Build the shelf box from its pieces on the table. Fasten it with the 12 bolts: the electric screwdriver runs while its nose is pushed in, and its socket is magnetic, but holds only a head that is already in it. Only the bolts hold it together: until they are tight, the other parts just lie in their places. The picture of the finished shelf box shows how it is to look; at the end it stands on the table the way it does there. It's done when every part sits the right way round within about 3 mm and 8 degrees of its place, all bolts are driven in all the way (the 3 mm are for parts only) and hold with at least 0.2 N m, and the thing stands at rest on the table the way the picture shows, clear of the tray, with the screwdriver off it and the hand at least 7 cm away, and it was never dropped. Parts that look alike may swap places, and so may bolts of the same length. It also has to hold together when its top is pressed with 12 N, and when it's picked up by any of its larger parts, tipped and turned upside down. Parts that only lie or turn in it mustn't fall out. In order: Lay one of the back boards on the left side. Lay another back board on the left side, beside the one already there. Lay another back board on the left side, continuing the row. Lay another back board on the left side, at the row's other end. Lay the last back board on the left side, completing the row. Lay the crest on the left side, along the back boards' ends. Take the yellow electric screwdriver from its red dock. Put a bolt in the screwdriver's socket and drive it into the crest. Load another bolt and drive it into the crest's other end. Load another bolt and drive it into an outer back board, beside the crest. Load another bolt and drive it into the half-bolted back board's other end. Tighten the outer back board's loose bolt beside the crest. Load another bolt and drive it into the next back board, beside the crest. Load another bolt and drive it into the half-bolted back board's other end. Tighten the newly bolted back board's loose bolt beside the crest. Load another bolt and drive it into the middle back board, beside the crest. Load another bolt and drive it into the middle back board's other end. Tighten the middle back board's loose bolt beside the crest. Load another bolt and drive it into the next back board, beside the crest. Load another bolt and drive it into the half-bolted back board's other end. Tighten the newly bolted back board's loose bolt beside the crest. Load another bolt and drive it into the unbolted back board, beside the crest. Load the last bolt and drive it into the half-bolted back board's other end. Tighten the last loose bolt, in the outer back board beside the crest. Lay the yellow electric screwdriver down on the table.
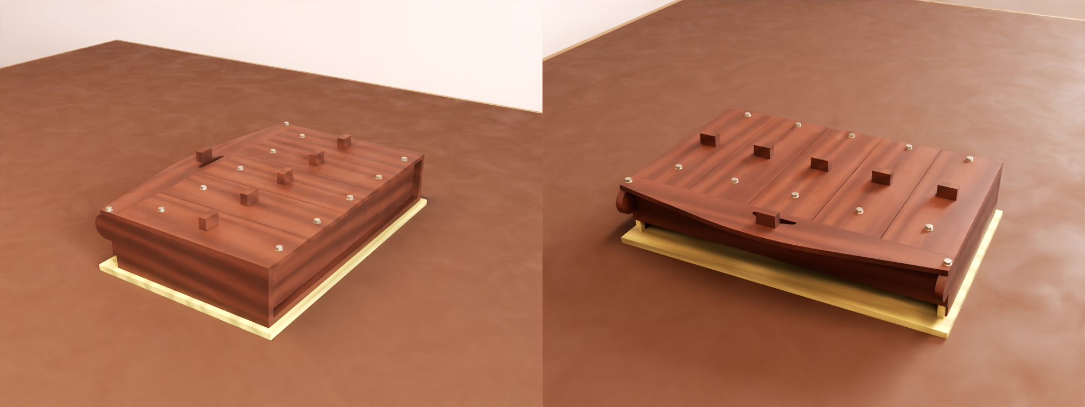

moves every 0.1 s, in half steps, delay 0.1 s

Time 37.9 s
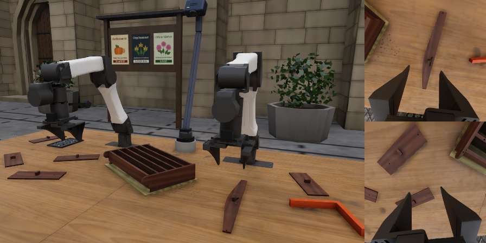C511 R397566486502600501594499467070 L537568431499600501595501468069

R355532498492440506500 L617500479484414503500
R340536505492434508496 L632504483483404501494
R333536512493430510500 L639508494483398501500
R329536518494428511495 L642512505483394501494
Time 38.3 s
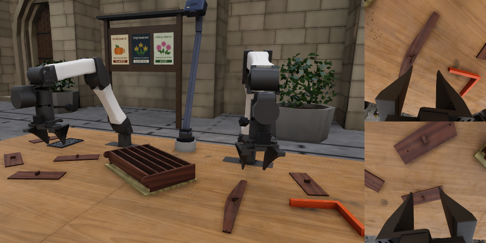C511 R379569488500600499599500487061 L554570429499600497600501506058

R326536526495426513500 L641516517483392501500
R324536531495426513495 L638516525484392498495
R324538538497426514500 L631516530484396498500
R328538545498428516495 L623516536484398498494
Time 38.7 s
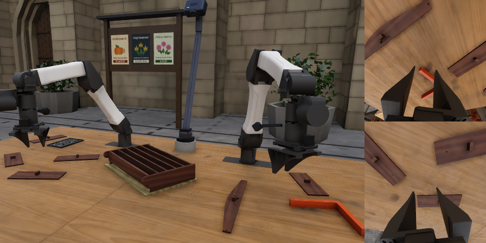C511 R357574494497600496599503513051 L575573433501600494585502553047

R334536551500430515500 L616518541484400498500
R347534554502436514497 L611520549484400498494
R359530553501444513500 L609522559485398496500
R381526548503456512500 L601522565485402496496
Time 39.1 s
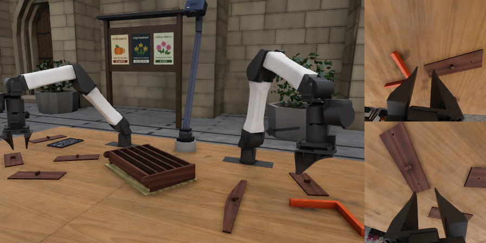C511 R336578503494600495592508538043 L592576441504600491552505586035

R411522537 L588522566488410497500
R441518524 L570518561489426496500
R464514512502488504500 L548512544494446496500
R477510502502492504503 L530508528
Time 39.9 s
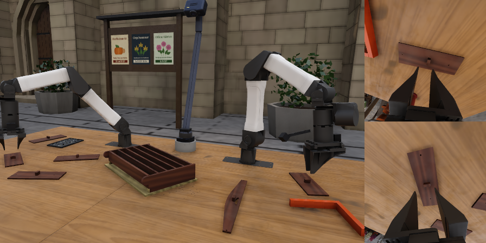C511 R324580510491599495586510551043 L606581454509599492504508600031

R485510496501498502503
R485510496501498502496
R488510497501498502500
hold
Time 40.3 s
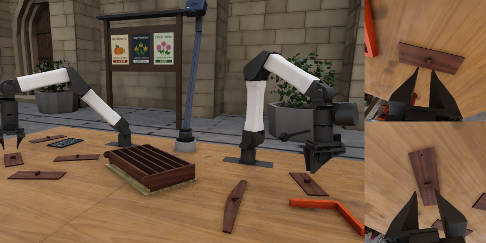C511 R323580510491599494586511551042 L606581454509599491504508600031

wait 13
R490512498
R490516498 L503506503500496500500
R493522499502498499500 L503514503503496503500
R497534503505498496500 L504518500506496504500
R503548507508498492500 L505522496507496506500
R507562510509498490500 L503530497511496510500
R509570511510498487500 L498534496512498512500
R510570513510498487500 L496532495512498512500
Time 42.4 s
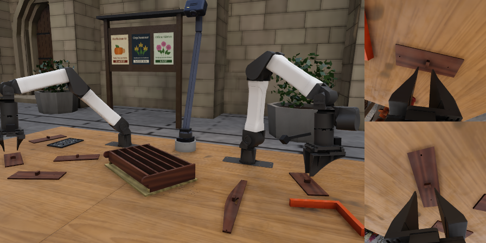C511 R324582510492600495586509551042 L606584455505600495503505600031

R507564512508498488500 L492528492509500511500
R504554509507498490500 L492520492507500510500
R503544507 L494512492
L498506490
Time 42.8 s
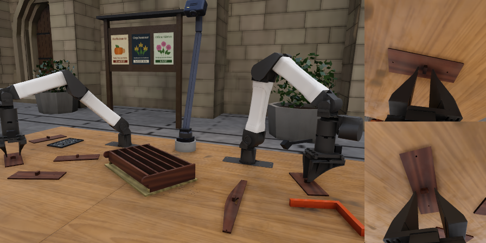C511 R325588511497600498586504551042 L604589456500600501504499600031

hold
L499500487499500503500
hold
hold
hold
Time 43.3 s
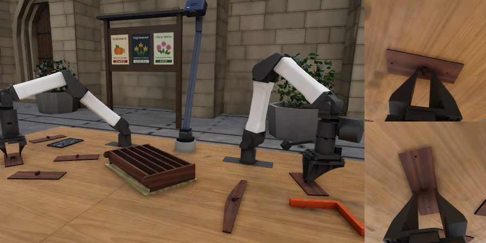C511 R325589511497600498586503551042 L604589456499600502504498600031

hold
hold
hold
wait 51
R501526506503498497460
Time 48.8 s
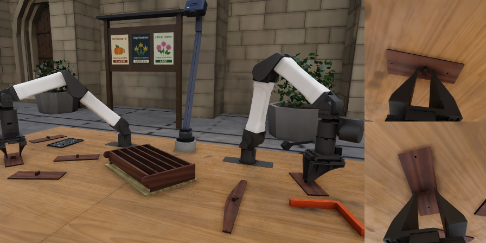C511 R325589511497600498586503551042 L604589456499600502504498600031

R501526506503498497460
R501526506503498497474
hold
L500498491
L502498495498500501500
R500514504502498499500 L504498498499500498500
R496482502498500505500
R494454496494502511500
R500436491490508513500
R512422484489518516500
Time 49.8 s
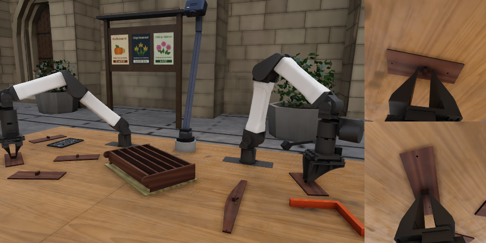C511 R325589511497600498586504551016 L604589456499600502504498600031

R534410472487532515500
R558412459485544511500
R591426438485556505500
R618442426486564497500
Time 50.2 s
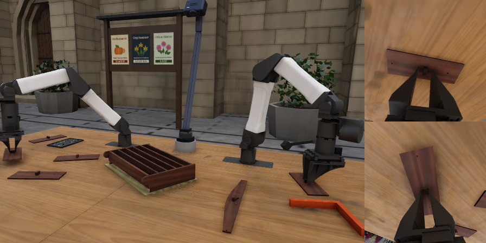C511 R327581508491599494590510543016 L604589456499600502504498600031

R636456423486570493500
R648460424486574489500
R652462429486576489500
R654458432486576489500
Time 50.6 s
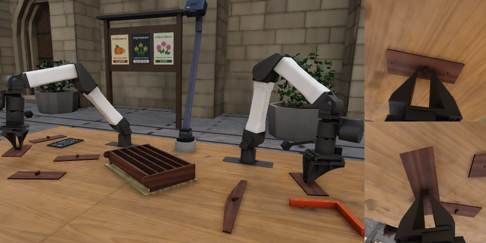C511 R342575496490599490597512520016 L604589456499600502504498600031

R654454439486576489500
R656454442485576487500
R658454448487576486500
R660456452486578484500
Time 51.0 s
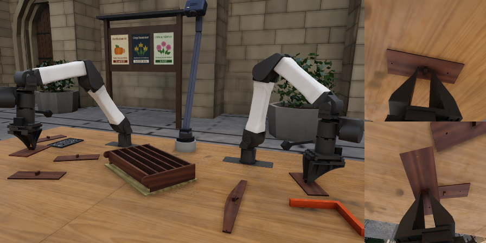C511 R362572485491599487599508492016 L604589456499600502504498600031

R660458456488578483500
R661458460490576482500
R659458465489576481500
R658458472489574481500
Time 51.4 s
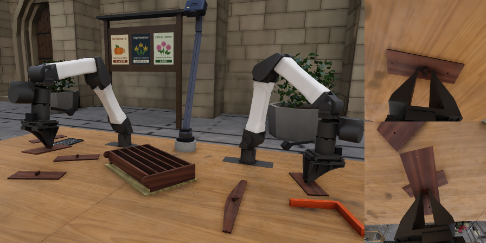C511 R383568477493599484593501464016 L604589456499600502504498600031

R652458479491572480500
R648458483492568482500
R646462484494564481500
R647470488496556482500
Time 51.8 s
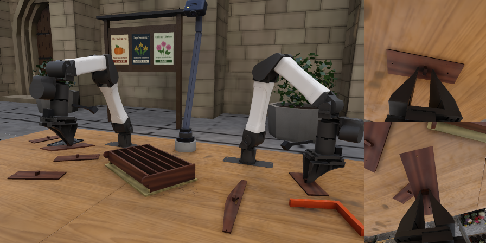C511 R404564472496598482580492440016 L604589456499600502504498600031

R650480493500548485500
R650488498503540486500
R648494505504534489500
R645496513503530492500
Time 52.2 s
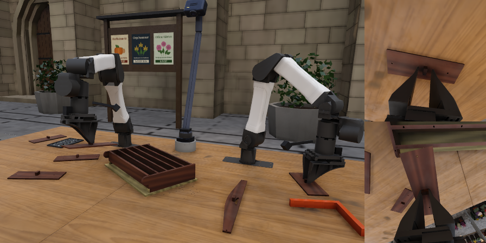C511 R425562468499598481567486427016 L604589456499600502504498600031

R644496520504528494500
R642494525504526494500
R643492527502524495500
R636500532505522496500
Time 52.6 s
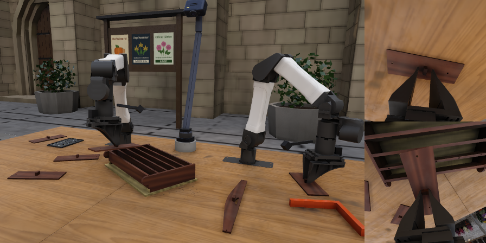C511 R447563470502599484560486422016 L604589456499600502504498600031

R621522541513520499500
R600542544520516500500
R571552543524512500500
R546560539527508501500
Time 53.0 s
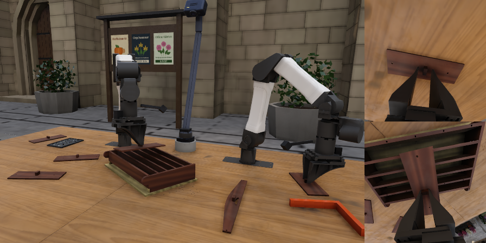C511 R467564474504599486557486419016 L604589456499600502504498600031

R524564535529506502500
R511560530528506503500
R504546524
R503534521
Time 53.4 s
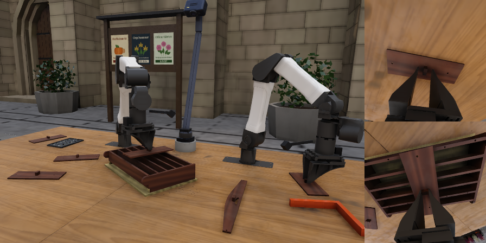C511 R473570477503600494555493417016 L604589456499600502504498600031

R504526518513502501500
hold
hold
hold
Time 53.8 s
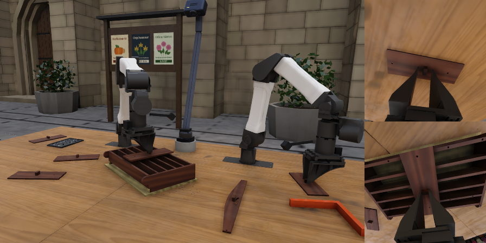C511 R473572478503600497555496416016 L604589456499600502504498600031

hold
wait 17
R501516508
R499516503505500502500
R499518498
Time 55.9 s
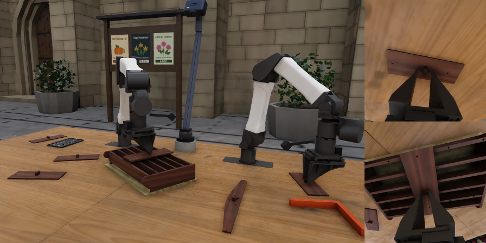C511 R473573478502600498555497416016 L604589456499600502504498600031

R499518498
R501518502505500502500
R505516507507500501500
R508514509
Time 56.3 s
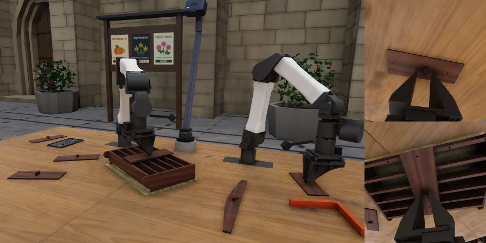C511 R472573478501600499555498417016 L604589456499600502504498600031

R509512511
hold
hold
R506512508507502501500
hold
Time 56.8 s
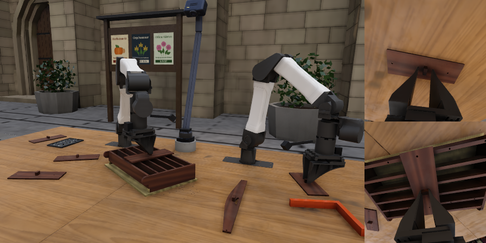C511 R473573478502600498555498416016 L604589456499600502504498600031

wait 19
R505514507
R505516507507502501514
hold
hold
hold
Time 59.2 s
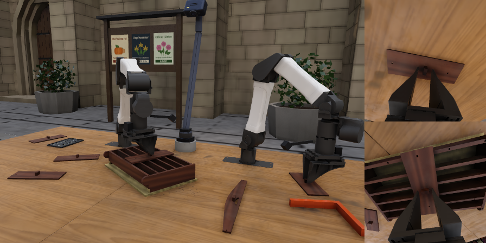C511 R473574478502600499555498416030 L604589456499600502504498600031

R503512507
R504492505500500500500
R504470505492500497500
R502452504487496495504
R496436502482488493500
R484424498475472493500
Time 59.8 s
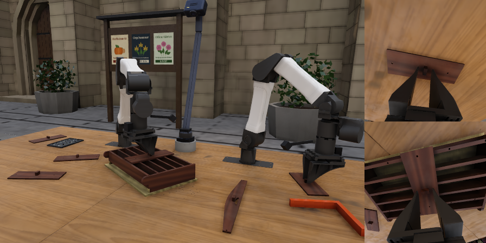C511 R473573478502600498555498416034 L604589456499600502504498600031

R466424493470454496500
R438438488470430502500
R408456479471412508500
R383472473473398514504
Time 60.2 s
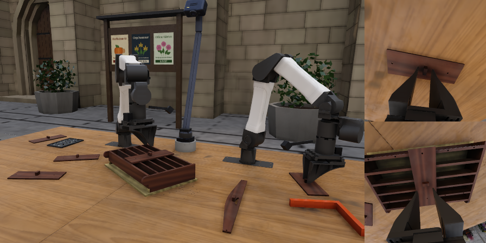C511 R471565478505599489565489425034 L604589456499600502504498600031

R368482468474390520500
R358486466476382524500
R351488463475376528500
R341486461476374530500
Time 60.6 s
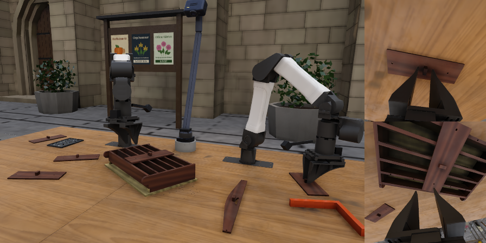C511 R454564475504599484590489457038 L604589456499600502504498600031

R336486459480372533500
R331482458480374535500
R331480458484376538505
R337478456485378540500
